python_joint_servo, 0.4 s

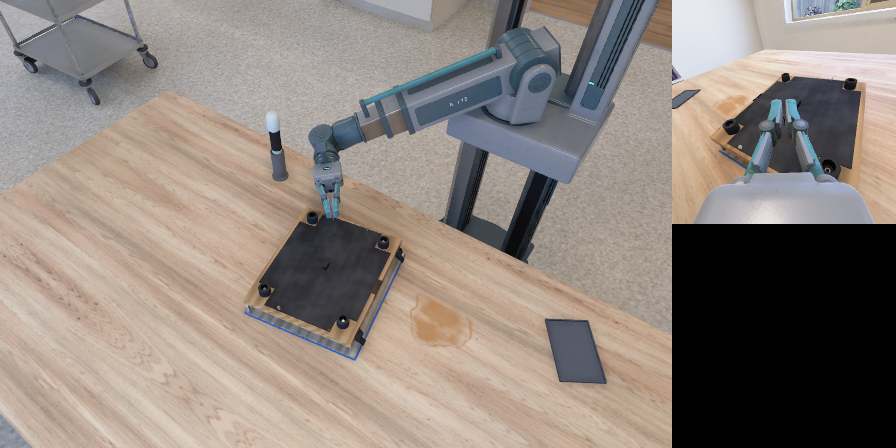R joints 45 70 36 36 87 -85 76, 575 -204 137, 75 66 -8, 65 -75 -10, 5. Torso joints 605. Base. Camera 1216 299 1032, -52 -40 -76, -59 80 -2
arm.servo_j([0.784, 1.228, 0.036, 0.036, 1.514, -1.481, 1.332])
arm.gripper.move(0.005)
torso.move(0.605)
base.move(0.000, 0.000, 0.000)

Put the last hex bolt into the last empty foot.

arm.servo_j([0.874, 1.199, 0.048, 0.048, 1.657, -1.515, 1.177])
arm.gripper.move(0.000)
